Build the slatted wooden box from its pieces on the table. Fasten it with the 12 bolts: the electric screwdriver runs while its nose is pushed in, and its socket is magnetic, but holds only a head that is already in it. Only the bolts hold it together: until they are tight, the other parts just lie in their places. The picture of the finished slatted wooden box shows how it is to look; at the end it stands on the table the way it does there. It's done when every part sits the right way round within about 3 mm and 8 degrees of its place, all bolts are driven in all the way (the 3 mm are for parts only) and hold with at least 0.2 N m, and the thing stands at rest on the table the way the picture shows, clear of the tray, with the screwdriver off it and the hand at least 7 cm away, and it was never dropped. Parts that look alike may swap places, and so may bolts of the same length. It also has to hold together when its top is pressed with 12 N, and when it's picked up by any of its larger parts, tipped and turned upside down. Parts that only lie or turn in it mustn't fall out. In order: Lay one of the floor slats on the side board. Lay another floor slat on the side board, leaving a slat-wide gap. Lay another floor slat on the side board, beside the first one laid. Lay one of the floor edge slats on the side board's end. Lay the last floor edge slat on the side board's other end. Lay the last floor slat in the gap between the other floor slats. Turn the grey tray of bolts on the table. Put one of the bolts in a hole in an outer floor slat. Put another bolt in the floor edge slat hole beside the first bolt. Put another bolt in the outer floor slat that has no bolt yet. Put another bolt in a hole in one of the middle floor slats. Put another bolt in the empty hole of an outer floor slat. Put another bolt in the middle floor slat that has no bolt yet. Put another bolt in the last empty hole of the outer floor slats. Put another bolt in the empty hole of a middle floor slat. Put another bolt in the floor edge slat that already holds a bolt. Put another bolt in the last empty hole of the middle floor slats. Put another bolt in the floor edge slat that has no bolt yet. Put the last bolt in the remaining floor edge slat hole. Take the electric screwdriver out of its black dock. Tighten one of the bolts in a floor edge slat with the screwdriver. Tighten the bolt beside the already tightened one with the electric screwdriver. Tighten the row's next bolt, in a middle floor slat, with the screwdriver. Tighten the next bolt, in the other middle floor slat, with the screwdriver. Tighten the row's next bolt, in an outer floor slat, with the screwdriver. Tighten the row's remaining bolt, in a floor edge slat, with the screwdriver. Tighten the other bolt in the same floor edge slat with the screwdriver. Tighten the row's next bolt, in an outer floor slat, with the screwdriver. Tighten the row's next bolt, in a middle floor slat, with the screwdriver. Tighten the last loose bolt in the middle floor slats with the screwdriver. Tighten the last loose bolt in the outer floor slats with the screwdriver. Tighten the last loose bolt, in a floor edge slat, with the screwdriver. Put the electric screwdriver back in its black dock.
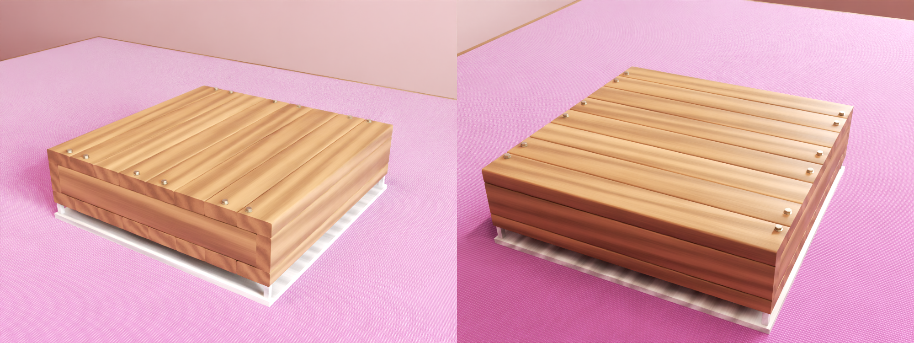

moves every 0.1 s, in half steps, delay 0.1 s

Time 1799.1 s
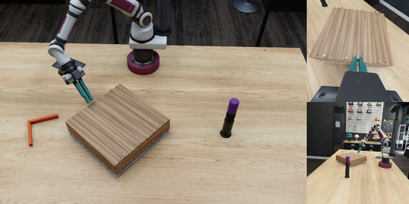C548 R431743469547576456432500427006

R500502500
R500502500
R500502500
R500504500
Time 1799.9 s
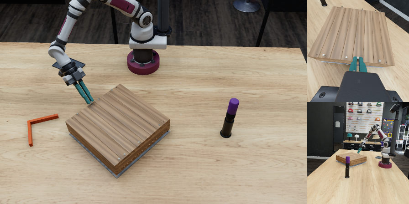C548 R431745469547576456432500427006

hold
hold
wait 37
R500500500500500500514
R500500500500500500506
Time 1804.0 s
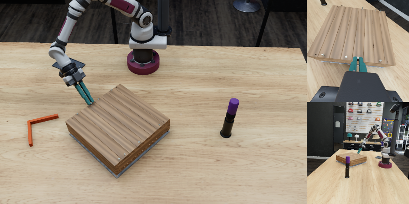C548 R431746469547576456432500427006

hold
hold
hold
hold
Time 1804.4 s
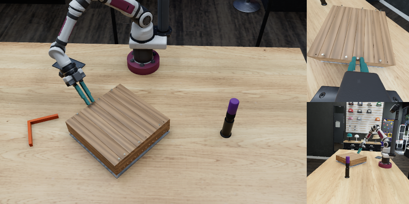C548 R431746469547576456432500427012

hold
hold
hold
hold
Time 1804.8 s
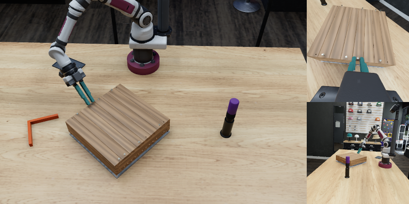C548 R431746469547576456432500427012

hold
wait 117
R500494500
R500478500
R498464514504502499500
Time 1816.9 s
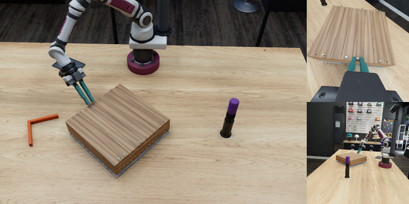C548 R431745469547576456432500427012

R490460543515506495500
R481466572528508491500
R473486595539512489500
R469504606544516490500
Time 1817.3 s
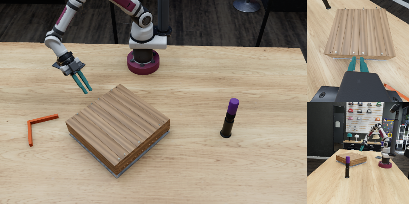C548 R428737480548580464428513431012

R467516608548518492500
R463522607552520493503
R459526606554524495500
R457530606555526500500
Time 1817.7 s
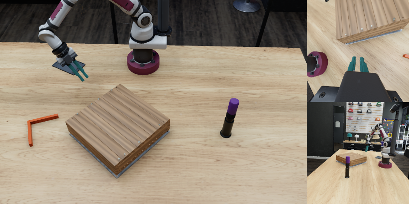C548 R420740503550586485421538452012

R453530605557526502495
R447528602558528504500
R444526600557530508500
R441524595555530512500
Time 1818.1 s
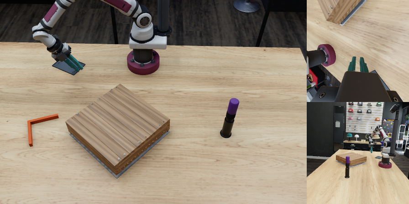C548 R410746525548587510414549488010

R439524595554530514500
R437524594554530516500
R435524592552528517500
R435524594552528517500
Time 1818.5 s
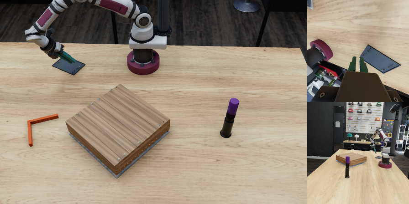C548 R396751545545583532411538526010

R435524592549528519500
R438526587545526520500
R443532579541524519500
R456538563531518518500
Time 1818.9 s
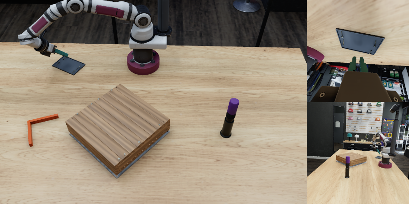C548 R383756564543575550416513553010

R473536538520510512500
R487528518511502506500
R495516507
hold
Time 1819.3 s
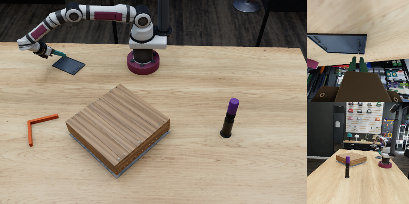C548 R378763571542571556420500560010

hold
hold
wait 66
R500502500
R498512500
